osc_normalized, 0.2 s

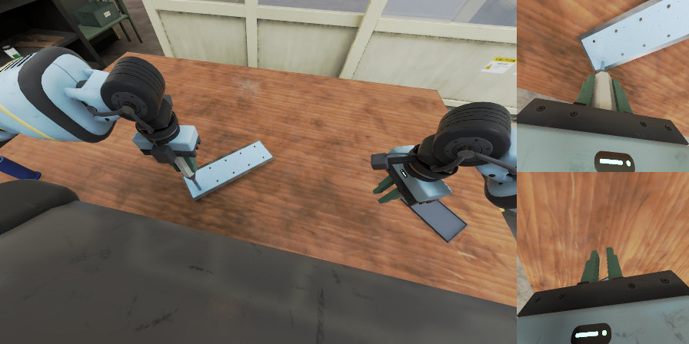R 432 -244 872, 0 0 -100, 93 37 0, 15. L 386 249 899, 0 0 -100, 17 -99 0, 30. Base. Camera 191 15 1264, 51 12 -85, 22 -97 0

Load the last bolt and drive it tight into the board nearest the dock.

[0.000, 0.000, 0.000, 0.000, 0.000, 0.000, 0.73, 0.000, 0.000, 0.000, 0.000, 0.000, 0.000, 0.74, 0.000, 0.000, 0.000]
